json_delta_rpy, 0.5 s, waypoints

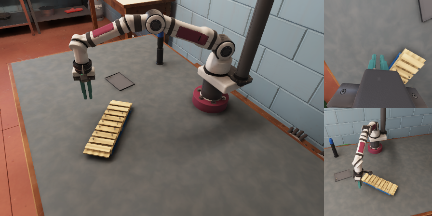R 520 -222 80, 3 -6 -100, -94 33 -5, 11. Camera 667 580 685, -42 -63 -66, -85 53 4

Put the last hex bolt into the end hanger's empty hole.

{"arm": {"position": {"x": -67.6, "y": -101.1, "z": -0.4}, "rotation": {"roll": -1.8, "pitch": 5.4, "yaw": 50.8}}}
